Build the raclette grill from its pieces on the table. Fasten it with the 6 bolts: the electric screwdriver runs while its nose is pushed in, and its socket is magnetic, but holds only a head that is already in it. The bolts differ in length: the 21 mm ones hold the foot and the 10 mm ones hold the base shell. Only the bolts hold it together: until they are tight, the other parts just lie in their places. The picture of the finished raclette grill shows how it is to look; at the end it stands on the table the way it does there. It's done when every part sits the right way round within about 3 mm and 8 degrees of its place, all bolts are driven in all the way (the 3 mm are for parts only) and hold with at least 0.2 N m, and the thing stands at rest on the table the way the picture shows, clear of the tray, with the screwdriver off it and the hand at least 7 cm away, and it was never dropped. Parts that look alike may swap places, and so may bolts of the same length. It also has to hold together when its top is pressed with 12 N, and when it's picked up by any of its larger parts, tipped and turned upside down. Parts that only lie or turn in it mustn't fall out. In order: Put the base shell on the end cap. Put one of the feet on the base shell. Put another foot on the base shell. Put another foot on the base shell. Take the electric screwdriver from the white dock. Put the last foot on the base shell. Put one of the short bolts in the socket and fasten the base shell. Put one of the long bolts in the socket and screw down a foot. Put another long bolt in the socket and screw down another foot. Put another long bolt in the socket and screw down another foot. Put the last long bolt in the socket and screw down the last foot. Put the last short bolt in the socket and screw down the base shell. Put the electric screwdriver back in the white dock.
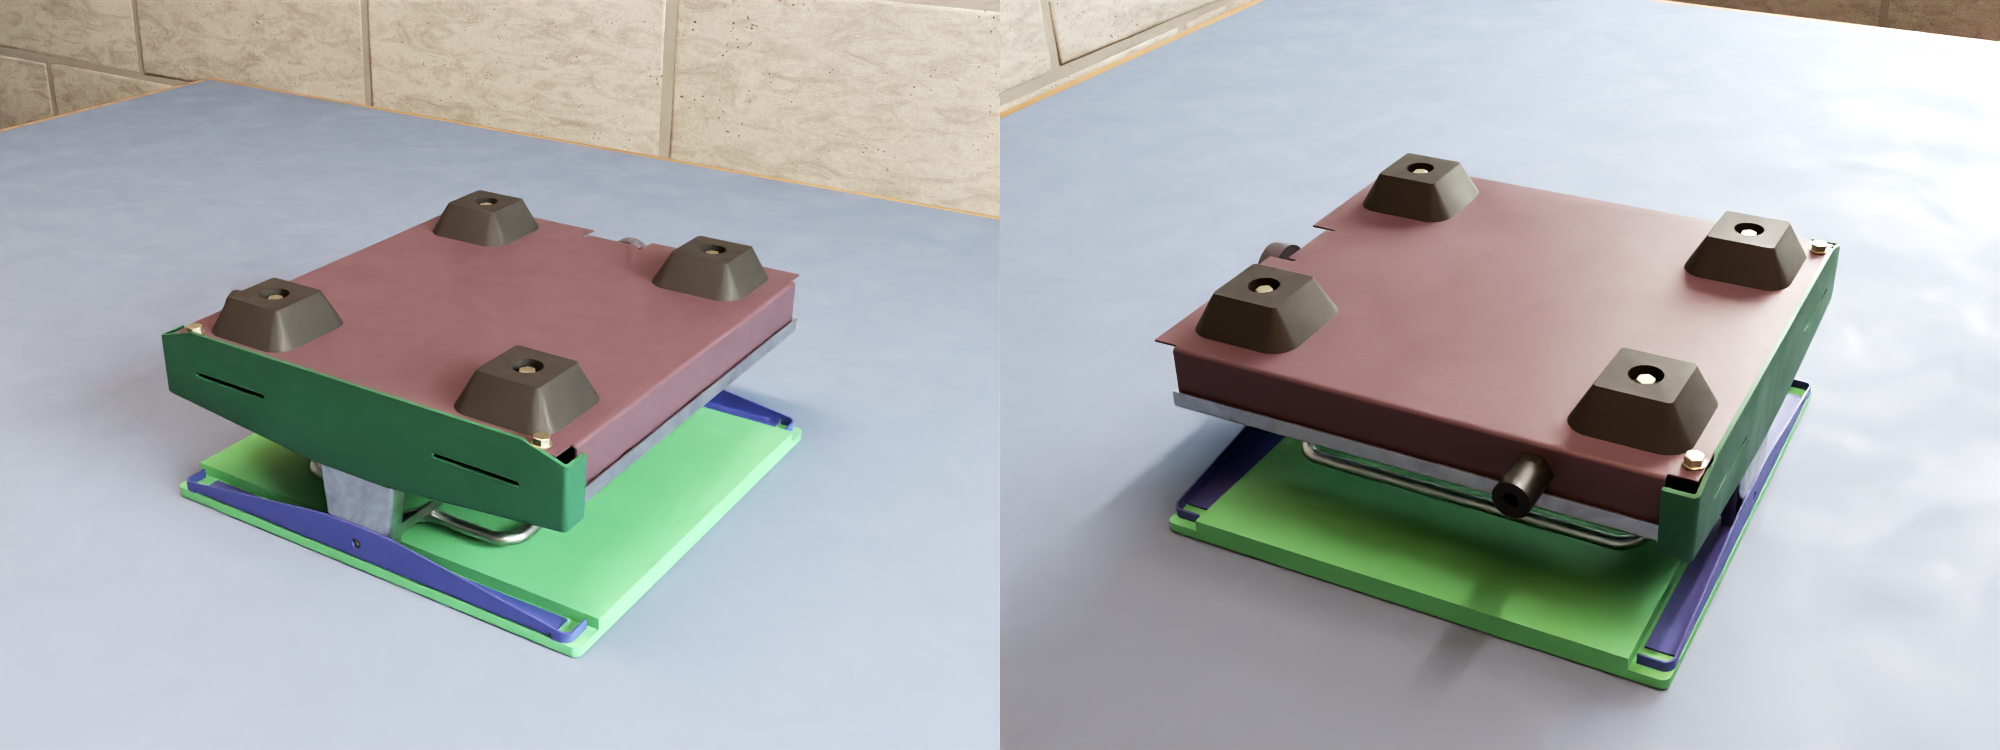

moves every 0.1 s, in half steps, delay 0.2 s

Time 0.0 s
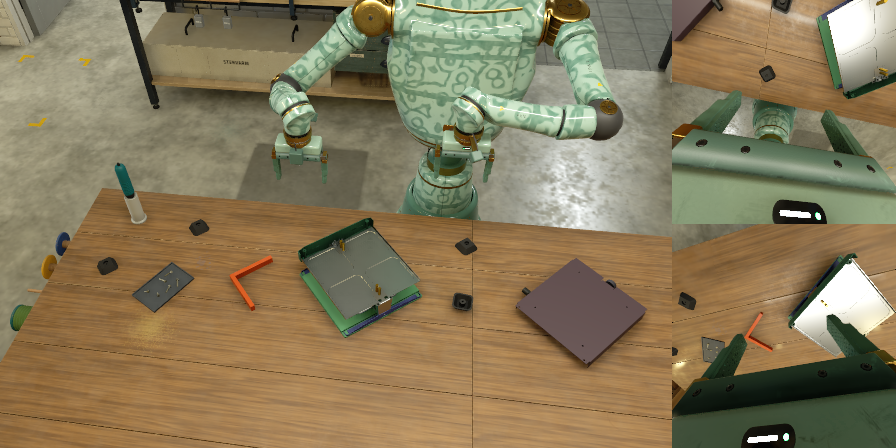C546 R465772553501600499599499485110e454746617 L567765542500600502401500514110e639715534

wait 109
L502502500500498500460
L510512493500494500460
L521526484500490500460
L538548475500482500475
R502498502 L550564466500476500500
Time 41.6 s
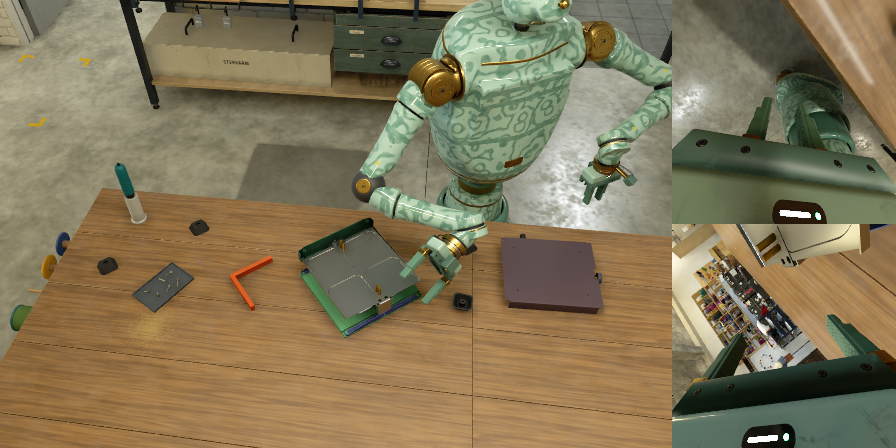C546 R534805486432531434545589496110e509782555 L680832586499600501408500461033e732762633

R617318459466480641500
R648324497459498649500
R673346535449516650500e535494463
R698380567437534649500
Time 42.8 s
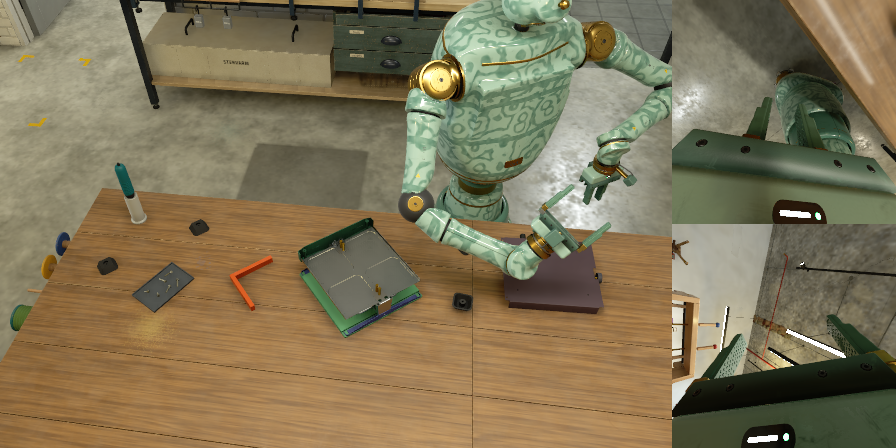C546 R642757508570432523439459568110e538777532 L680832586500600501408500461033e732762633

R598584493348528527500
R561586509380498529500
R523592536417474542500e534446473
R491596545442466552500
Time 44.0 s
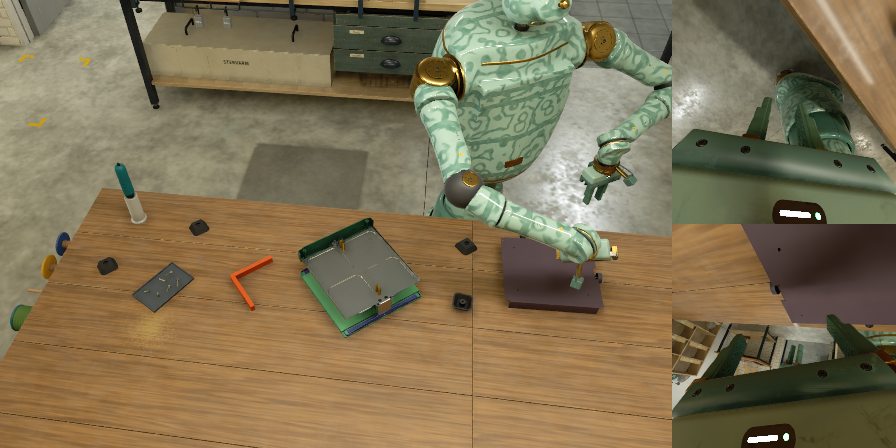C546 R651812510540582542408532524110e563747515 L680832586499600501408500461033e732762633

R452514441464498533500
R458506443468498526500e508476495
R462502451474500522500
R469500458477500518500
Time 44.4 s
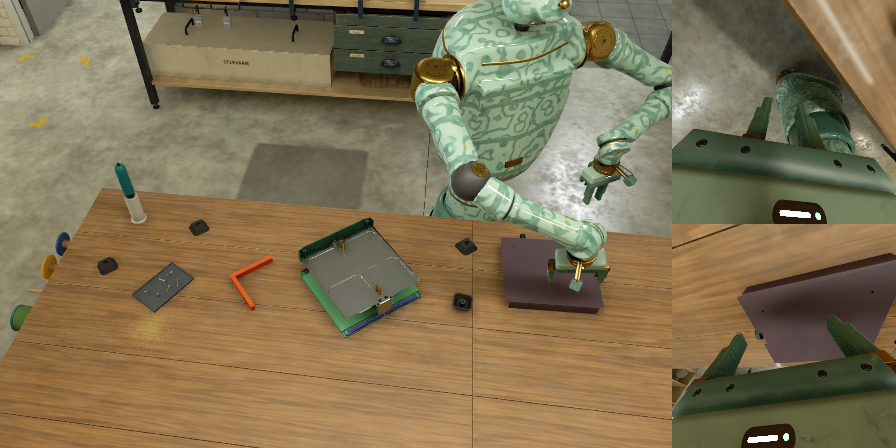C546 R639817497516597518402513515110e566740514 L680832586499600501408500461033e732762633

R477494466481500513500
R484494475487500511500
R489496485490500507500
hold
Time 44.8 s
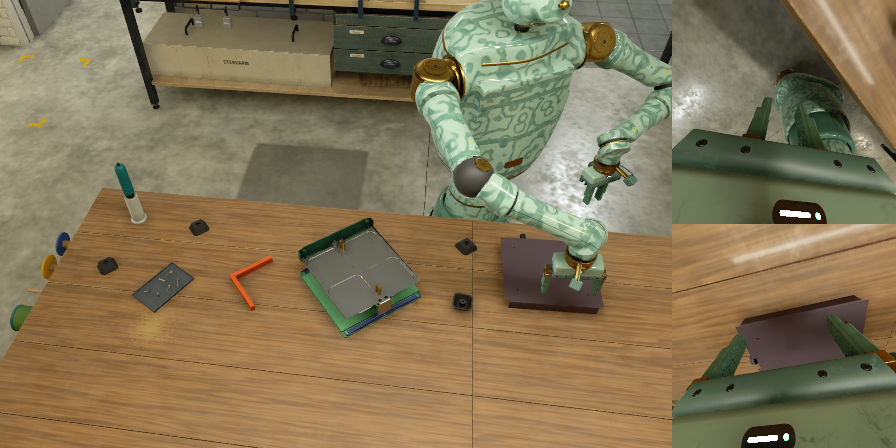C546 R633817488504600503401504514110e567736513 L680832586499600501408500461033e732762633

R498500498
hold
R500500502
hold
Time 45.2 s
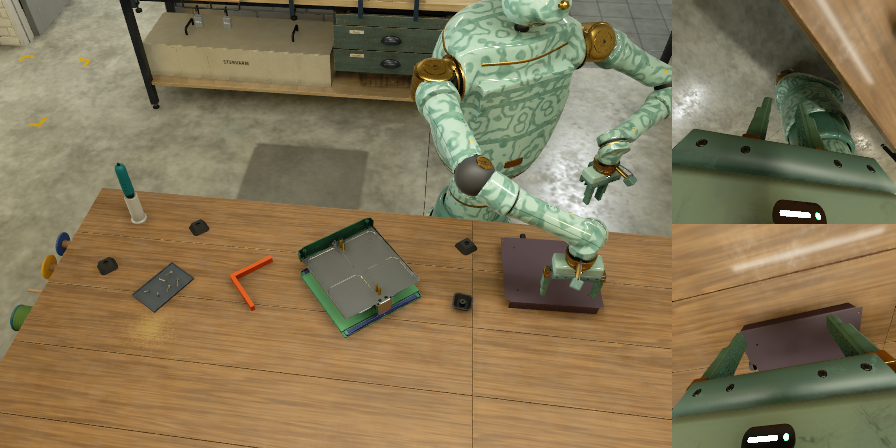C546 R632816486502600500401502514110e567735513 L680832586499600501408500461033e732762633

hold
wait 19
R500500500500500500470 L498500502500500500540
R498512502 L490498495500504500540
R498528504 L477494484498508500540
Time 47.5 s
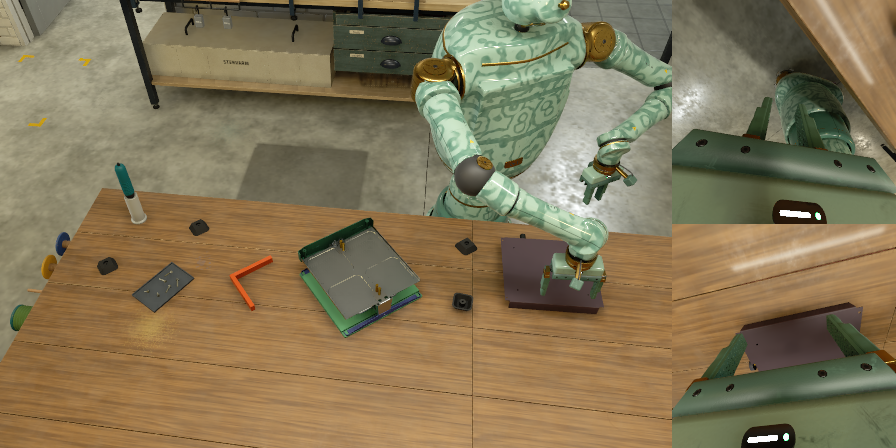C546 R632816486502600500401502514110e567735513 L680832586499600501408500461033e732762633

R496546502 L459490467498516500511
R496558500 L440490450500524498500
R498554502 L429488441500528498500
R500536500 L427484439500528498500
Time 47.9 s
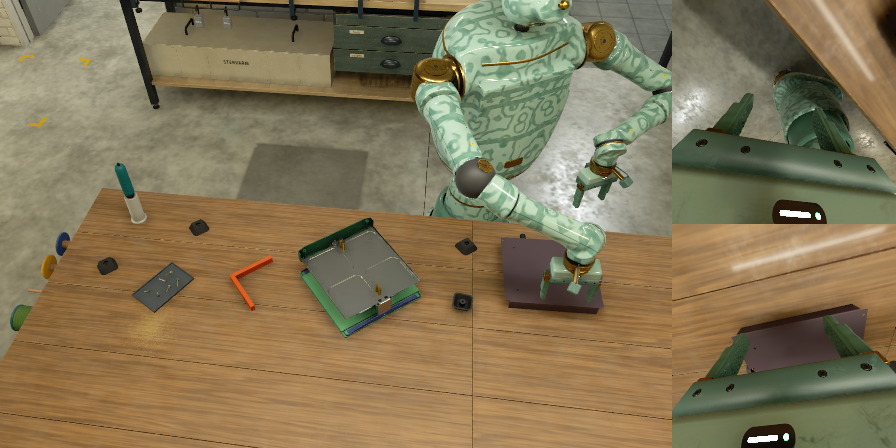C546 R632822486502600500401502514086e568739514 L675831582499600500406499467080e730765629

R502516500 L423482440500528500500
L419480442500528500500
R500500502 L419478440500530500500
L421480442500530498500
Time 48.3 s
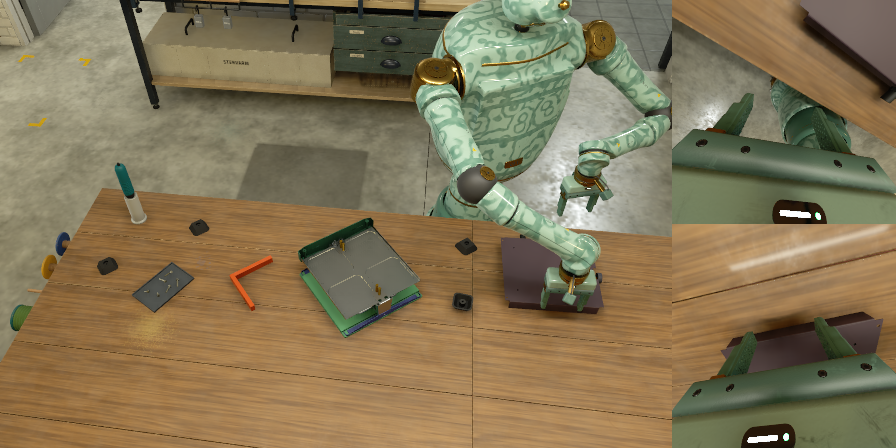C546 R632831486502600500401502514080e570744515 L660829569501600501401501487080e720773609

L432494449500526498500
L451516464498518500500
L472528480498510502500
L489530493
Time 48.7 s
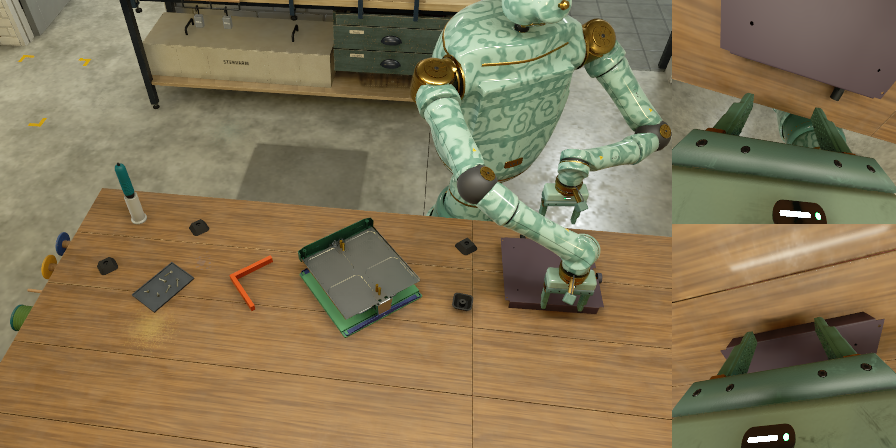C546 R632831486502600500401502514080e570745515 L644826557502600501400502508080e707775590

L500520498
hold
L500500502
hold
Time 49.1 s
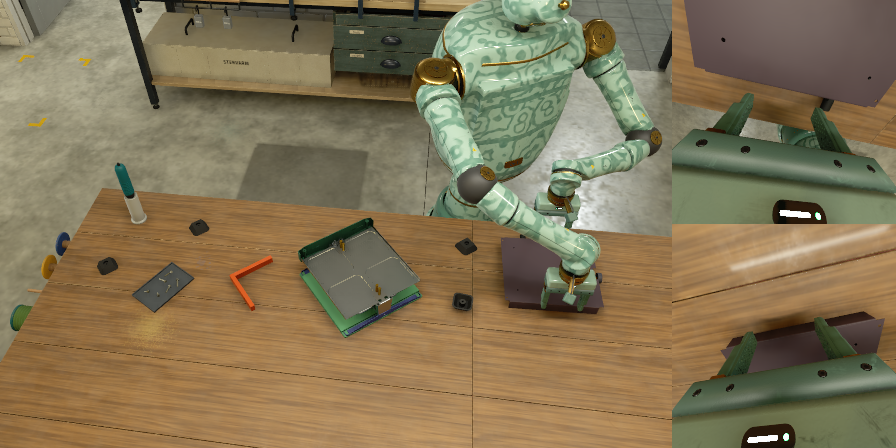C546 R632831487502600500401502514080e570745515 L640831554502600500401502512080e702778590

hold
hold
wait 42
R500502502 L500502500
R498508502500500502500 L502508498502500498500
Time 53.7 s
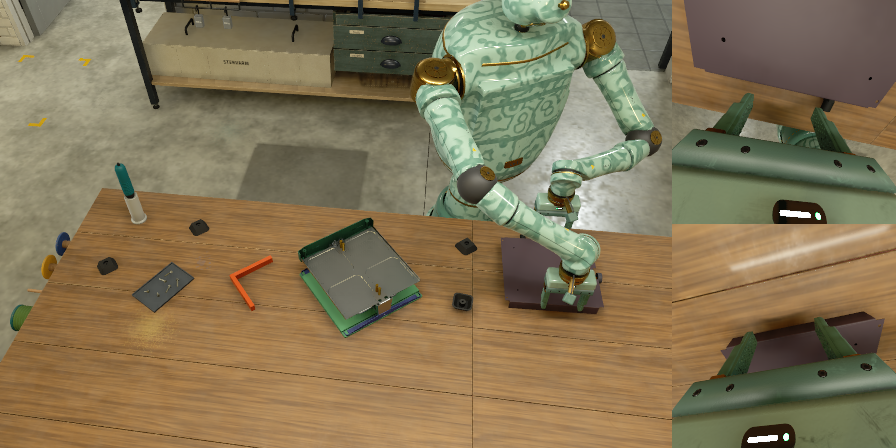C546 R632831487502600500401502514080e570745515 L640831554501600500401501512080e702778590

R498516504 L500516496e488510505
R500524506 L500524494
R500530506 L500528494
R500530506 L500528494
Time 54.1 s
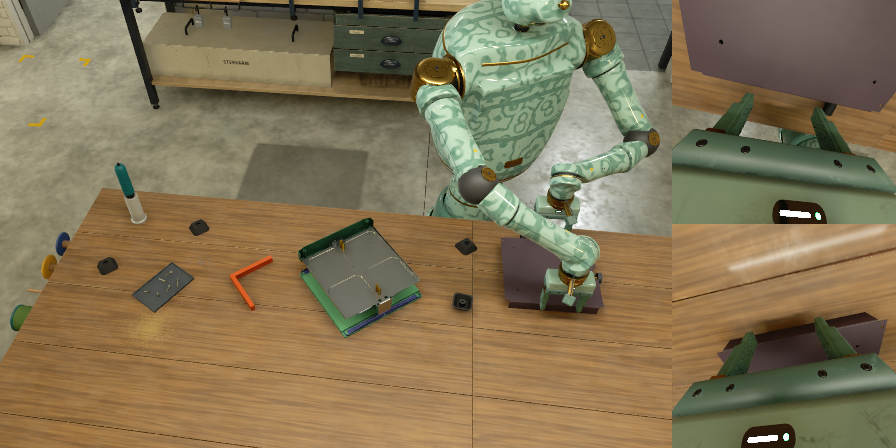C546 R632833487501600500401501514080e571746516 L640834553502600501401502512080e701779590

R500522506 L499520492
R503510508 L499510492
R503502510 L499502492
R503500514 L499500490
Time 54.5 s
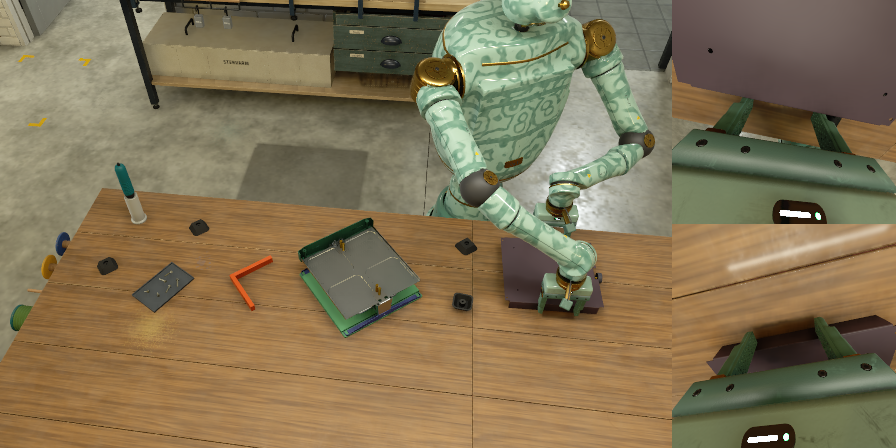C546 R632839488501600500401501514080e573749518 L640839552502600501401502512079e699781592

R501502516 L501500486
R501502518 L501500484
hold
R503504520
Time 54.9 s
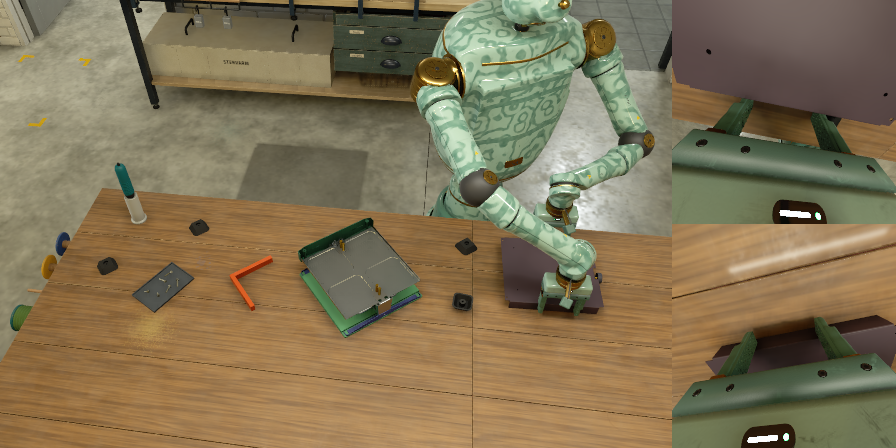C546 R632839488501600498401501514080e572749518 L640839552502600502401502513079e699781592

hold
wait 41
R503496520 L501494484
R503488520 L501486484
R503474520 L501472486
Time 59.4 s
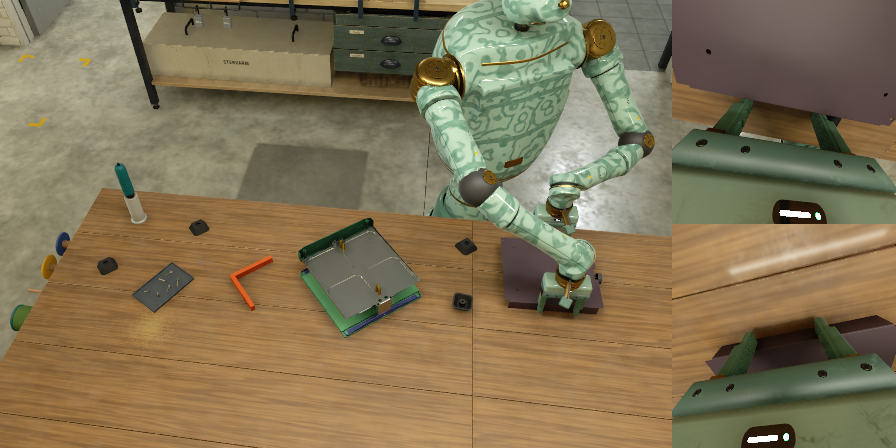C546 R632839488501600498401501514080e572749517 L640839552502600503401502513079e699781591

R503462520 L501456488
R505454520 L501448488
R505452520 L501446486
R507442519 L499434484
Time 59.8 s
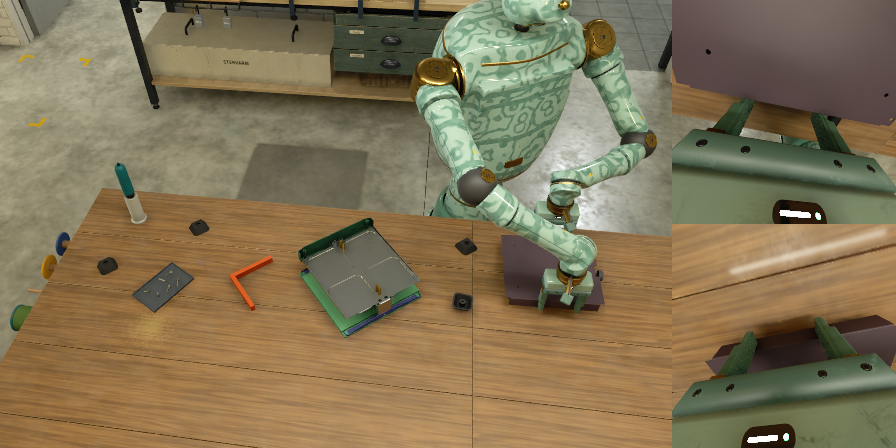C546 R631834488501600498401501514080e570746516 L640835552502600503401502513080e700779590

R507430519 L497422484
R505422520 L497418486
R505424520 L497420488e510454467
R505438518 L499434488
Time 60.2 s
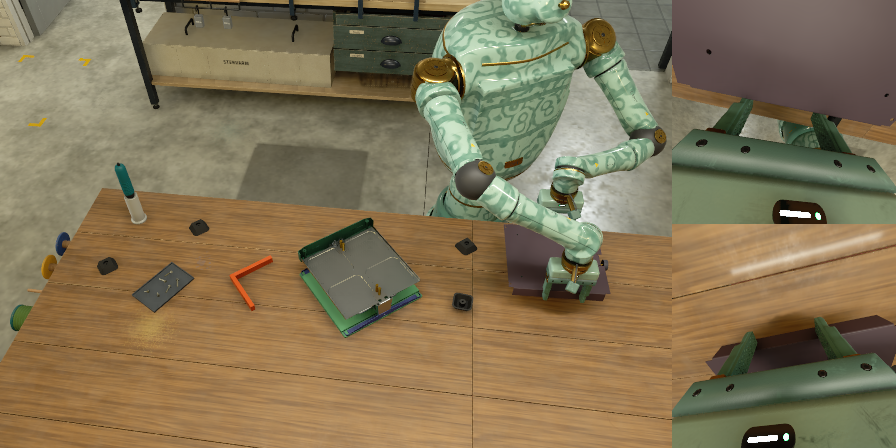C546 R632822488500600497401501513080e568738513 L640823552503600503401502512080e702772584

R505456518 L497452488
R503474518 L497470488
R503488518
L499490488
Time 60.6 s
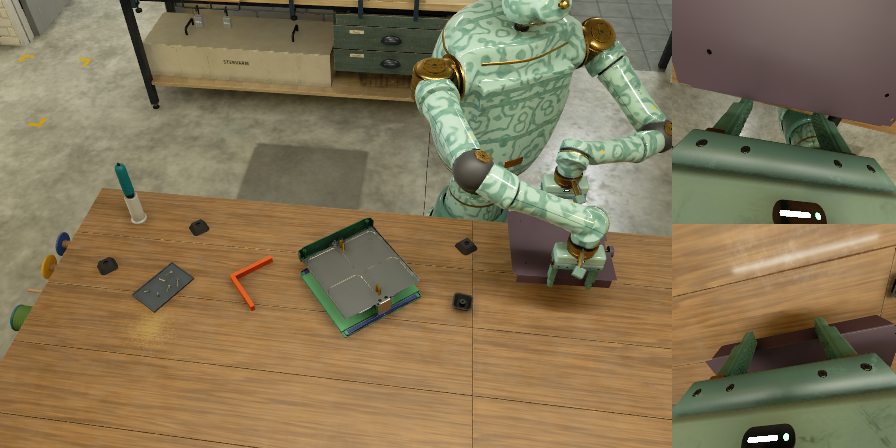C546 R632809488500600498401500513080e565730512 L640810552503600503401502512080e704764579

hold
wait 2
B500500498
B500500496
B500500494
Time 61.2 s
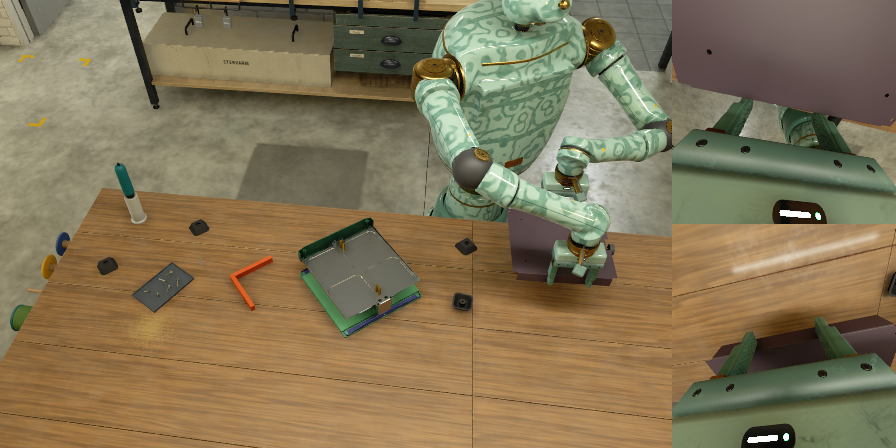C546 R631808488500600498401500513080e565729512 L639809552503600503401502512080e704763578

B500500492
B500500490
B500500488
B500500486
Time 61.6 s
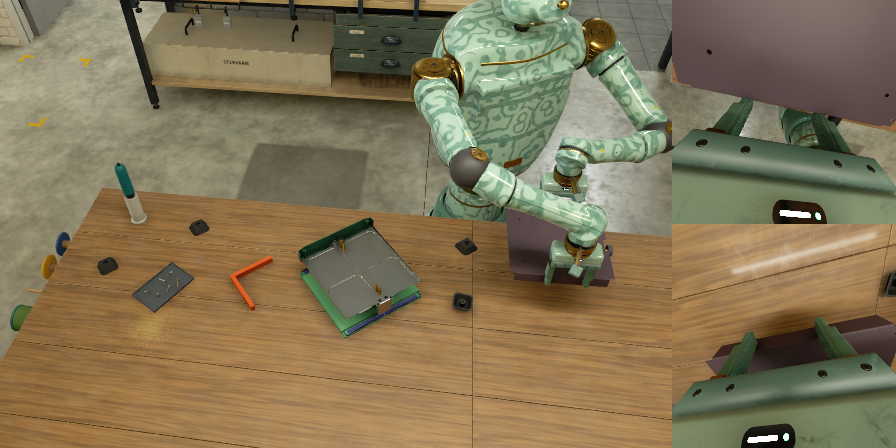C546 R629808488500600498401500515080e563729512 L638809551503600503401502514080e704763576

B500500485
B500500484
B500500484
B500500483
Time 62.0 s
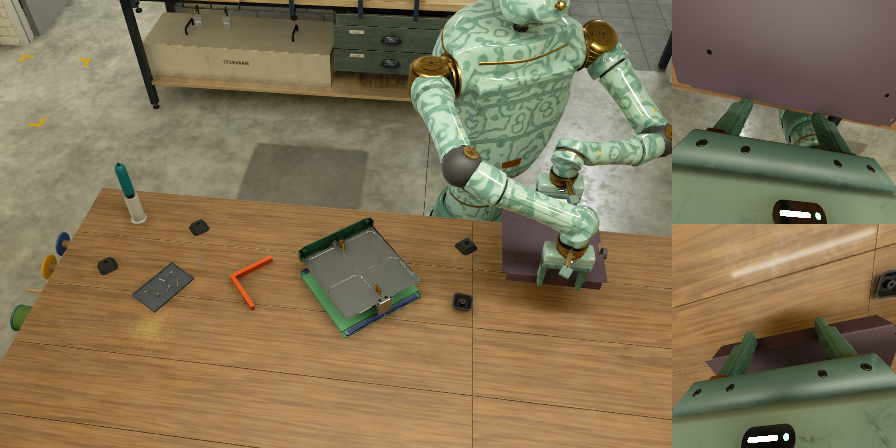C546 R624808487500600498402500518080e559729514 L635809550503600503402502518080e702763572

B500500482
B500500482
B500500483
B500500484
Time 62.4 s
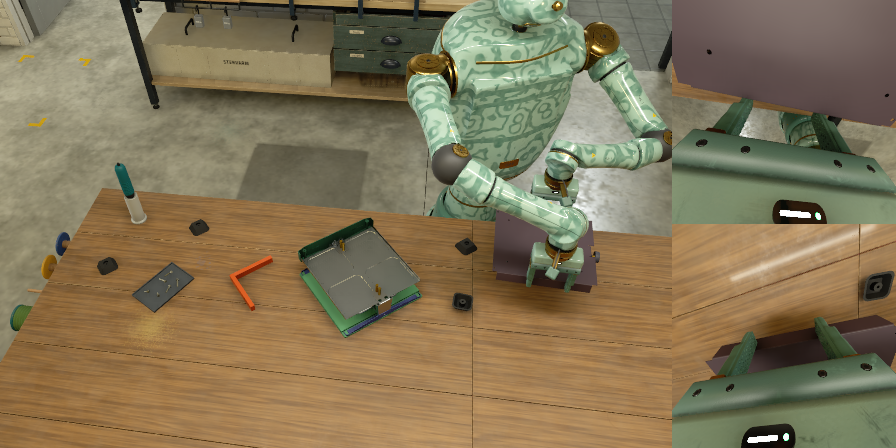C546 R617808486500600498403500523080e553729516 L632809548503600503403502522080e699763567

B500500484
B500500485
B500500486
B500500487
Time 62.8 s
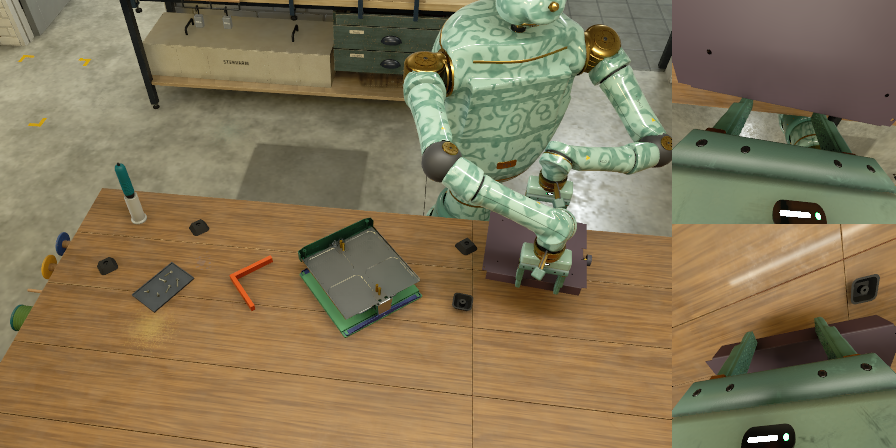C546 R610808485500600498404500528080e548729519 L628809547503600503404502527080e696763562

B500500489
B500500491
B500500493
B500500496
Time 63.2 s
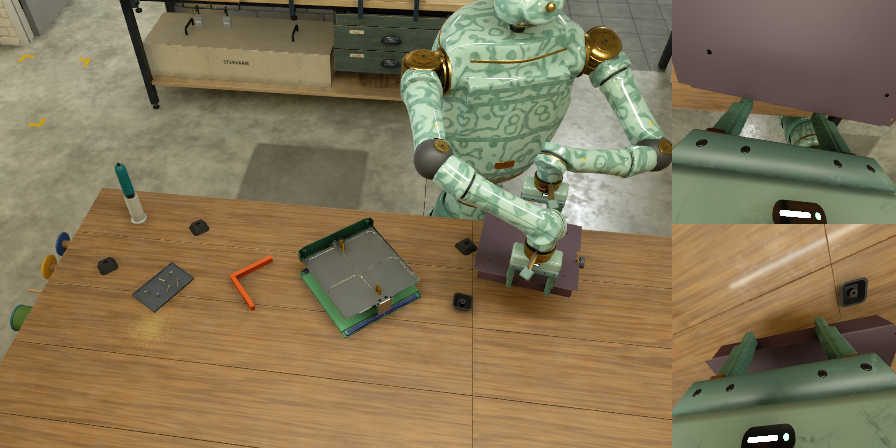C546 R605808485500600498405500532080e544729521 L625809546503600503405502531080e693763559

B500500498
hold
B500500498
B500500496
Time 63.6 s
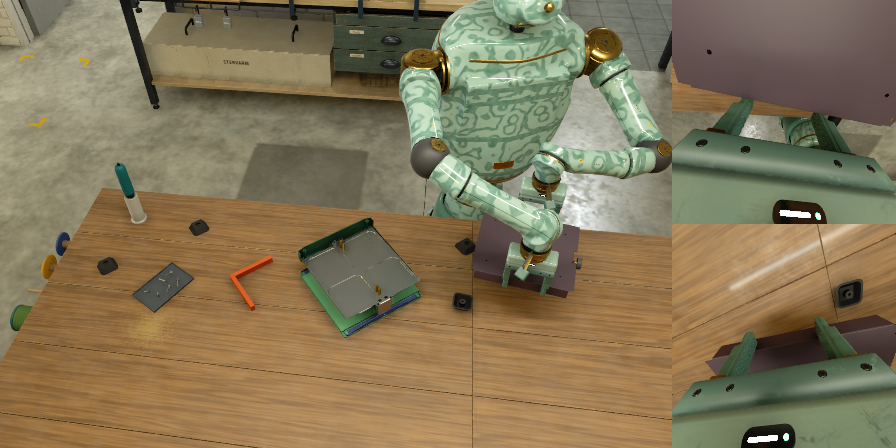C546 R603808485500600498406500533080e542729522 L624809546503600502405502532080e692763557

B500500494
B500500492
B500500490
B500500488
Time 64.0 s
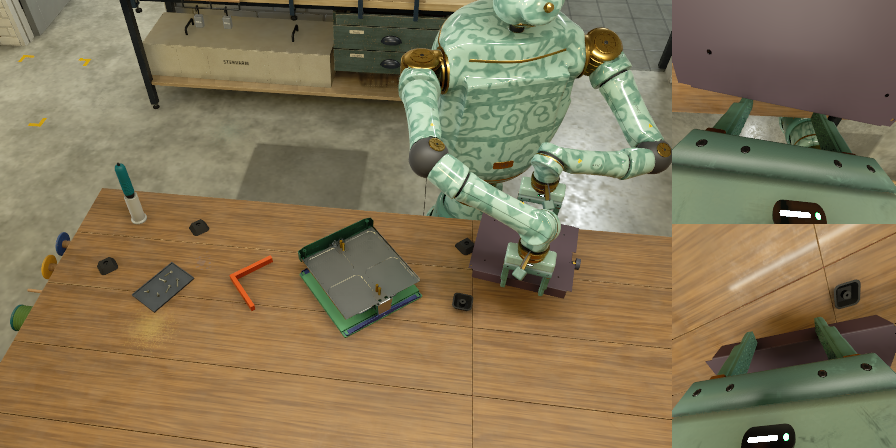C546 R601808485500600498406500534080e541729522 L623809545503600502406502533080e692763557

B500500486
B500500485
B500500484
B500500483
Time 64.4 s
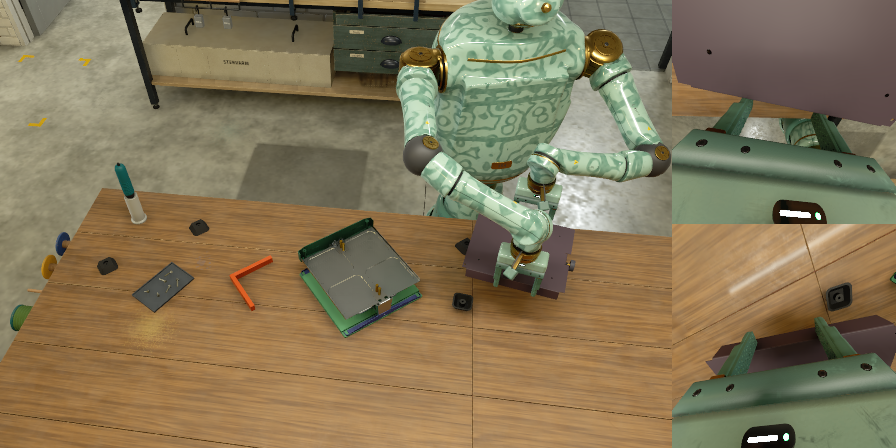C546 R596808485500600498407500537080e538729525 L620809545503600502407502537080e689763553

B500500483
B500500483
B500500483
B500500483
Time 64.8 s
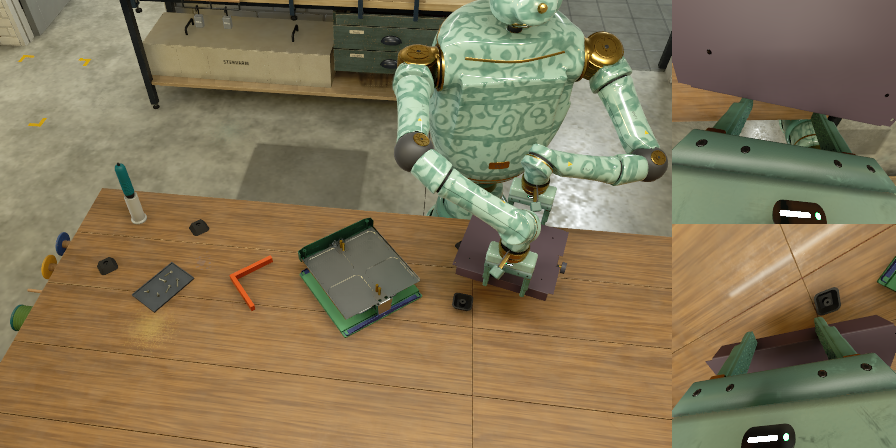C546 R589808485500600498409500542080e533729528 L616809544504600502409502541080e686763549

B500500483
B500500484
B500500485
B500500486
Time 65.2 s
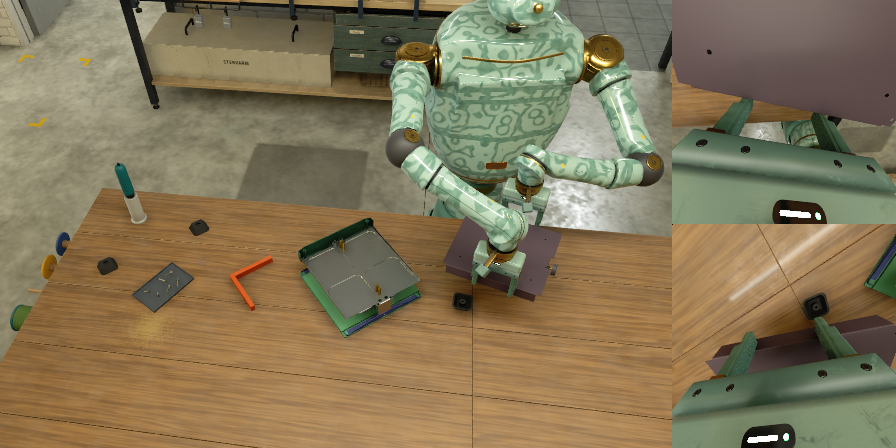C546 R582808486500600498411500546080e528729531 L612809543504600502411502546080e682763545

B500500488
B500500490
B500500492
B500500493
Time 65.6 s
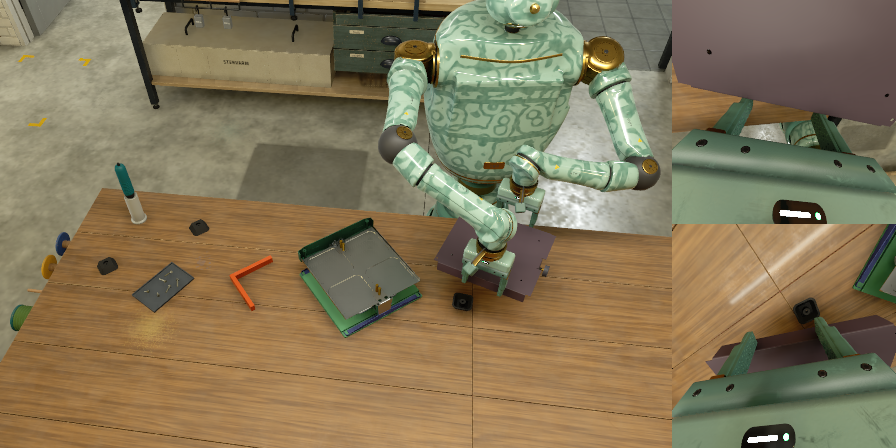C546 R577808487499600498413500550080e524729535 L609809543504600502413502549080e679763542

B500500495
hold
B500500499
B500500497
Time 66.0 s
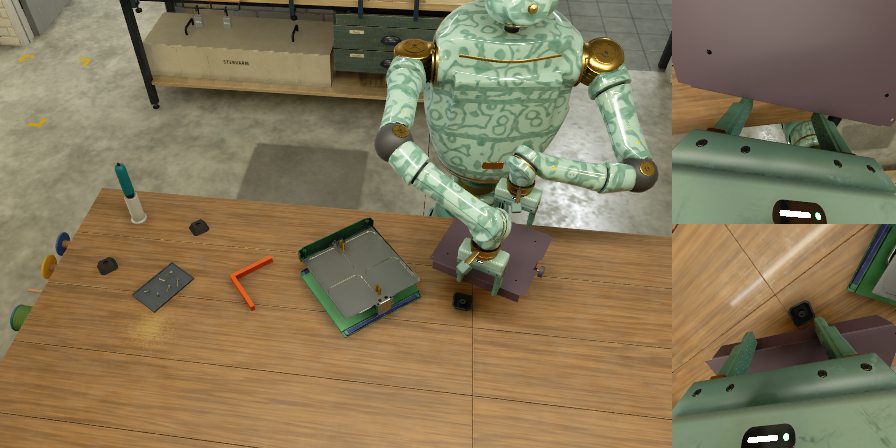C546 R574808488499600498414500552080e523729536 L607809543504600502414502551080e677763540

B500500493
B500500490
B500500487
R513496513 B500500485
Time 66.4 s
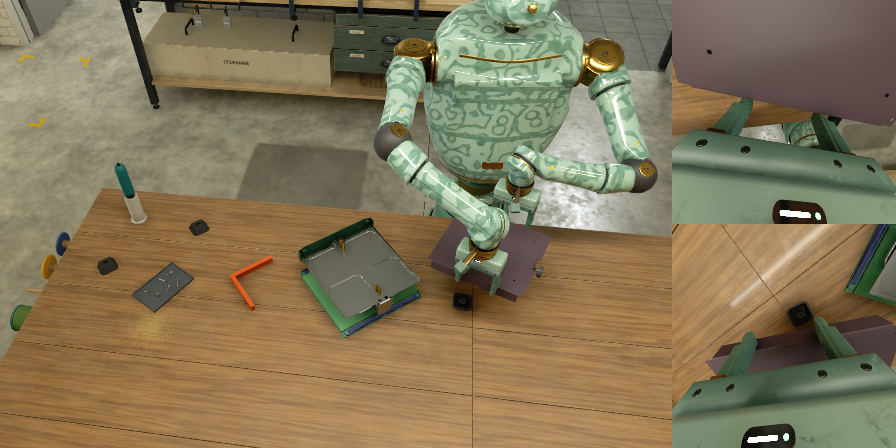C546 R573808488499600498415500553080e522729537 L606809543504600502415502552080e676763539

B500500484
B500500484
B500500484
B500500485
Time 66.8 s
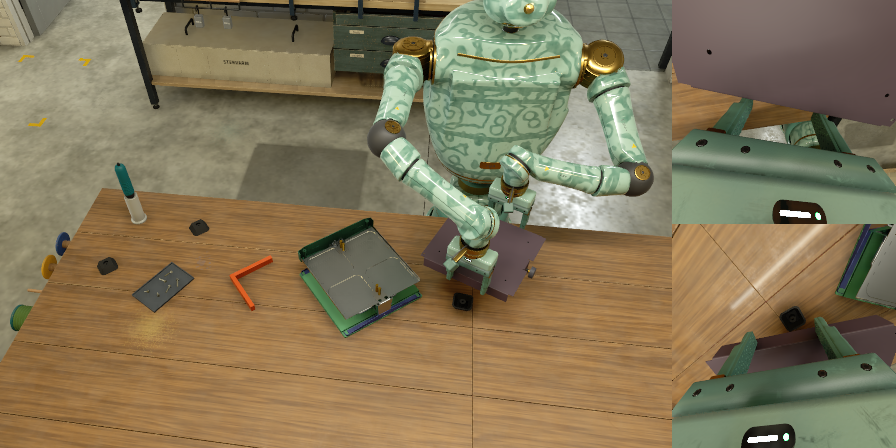C546 R567808489499600498417500556080e518729540 L603809542504600502417502555080e672763536

B500500486
B500500489
B500500492
B500500495
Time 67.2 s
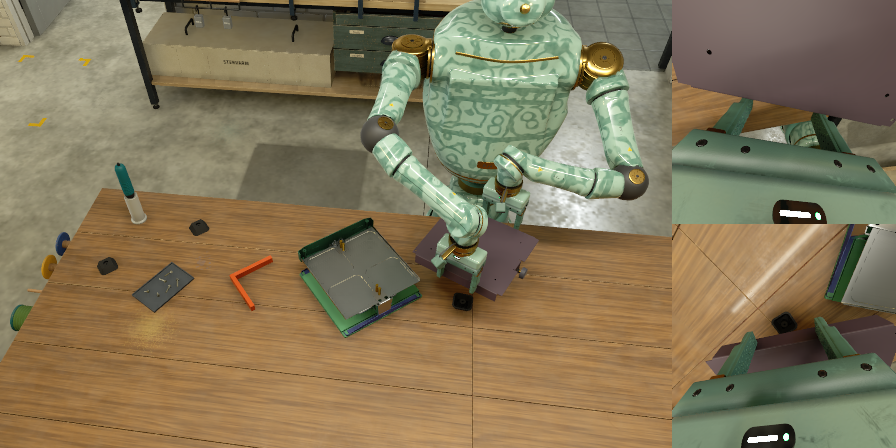C546 R561808491499600498420500560080e514729544 L599809542504600501419502559080e668763533

hold
B500499500
B500498500
B501497500
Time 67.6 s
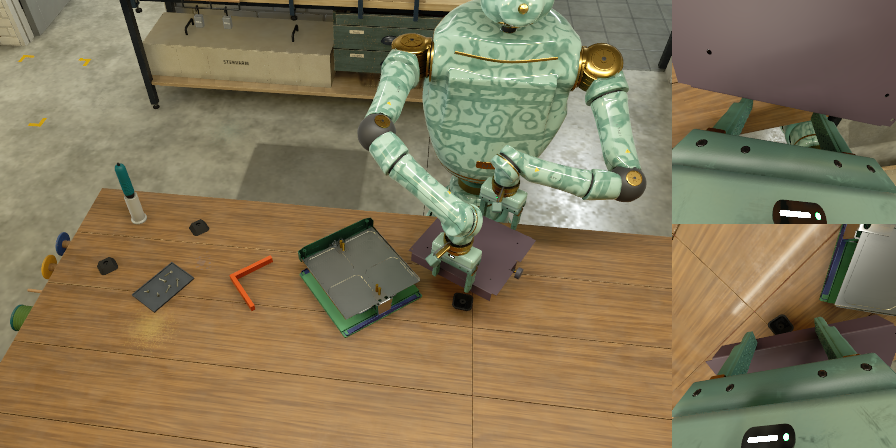C546 R559808492499600498421500561080e513729546 L598809542504600501420502560080e667763532

B501496500
B501494500
B501493500
B501492500
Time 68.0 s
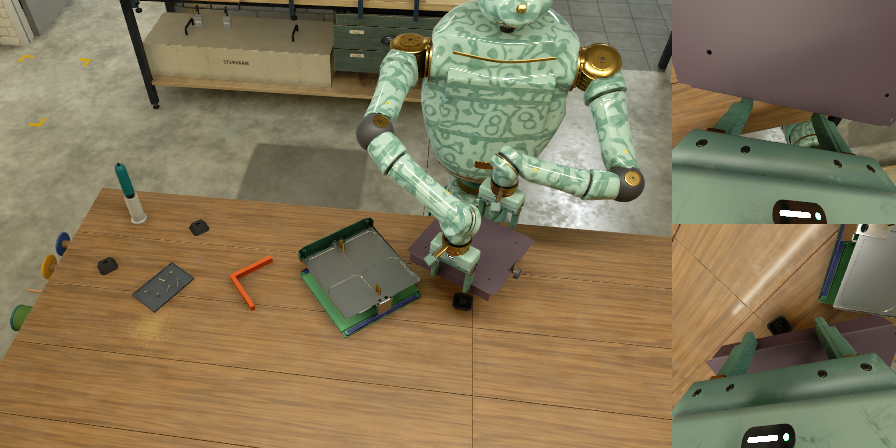C546 R557808491499600498421500561080e512729546 L596809542504600501420502560080e665763532

B502492500
B502491500
B502490500
B502490500
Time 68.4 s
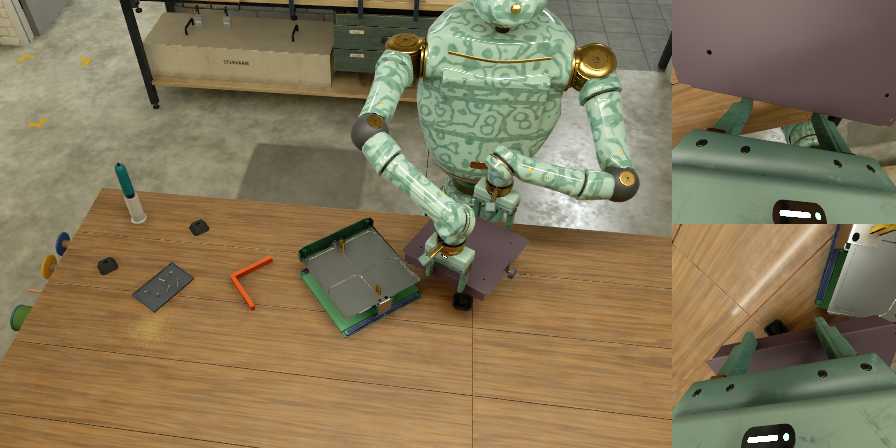C546 R554808492499600498421500561080e509729546 L593809543504600501420502560080e662763532

B502490500
B502489500
B502489500
B502490500
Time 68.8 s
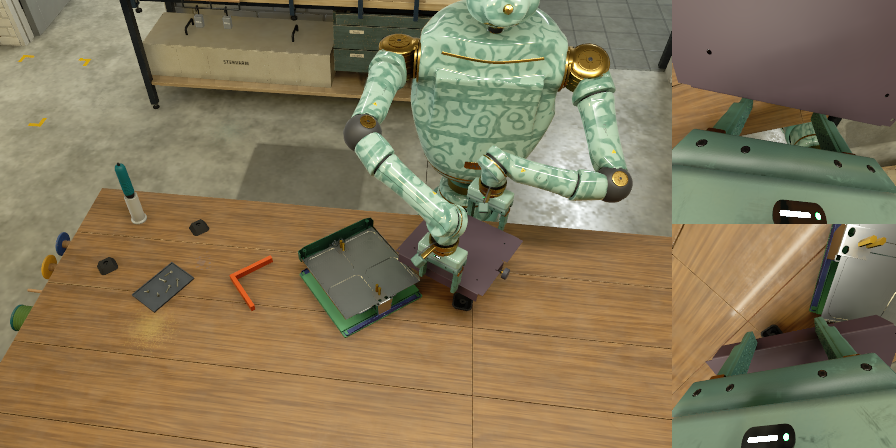C546 R550808491499600498421500561080e504729545 L589809542504600501420502560080e658763532

B502490500
B502491500
B501492500
B501492500
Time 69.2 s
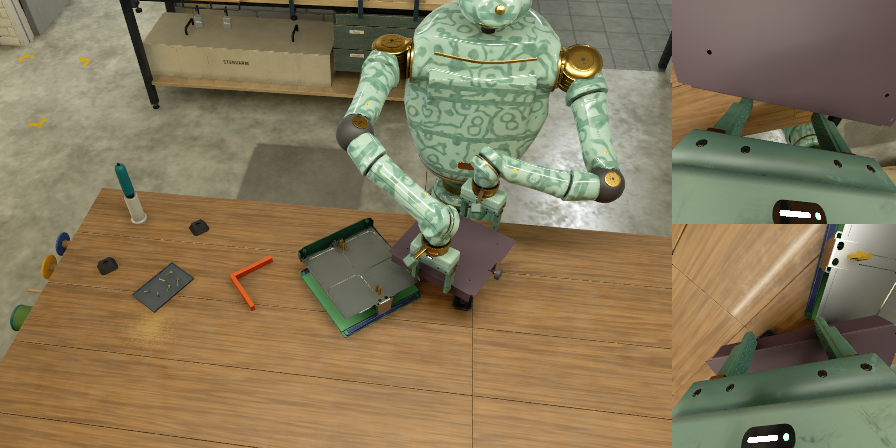C546 R545808491499600498421500561080e500729545 L584809542504600501420502560080e653763532

B501492500
B501494500
B501495500
B501496500
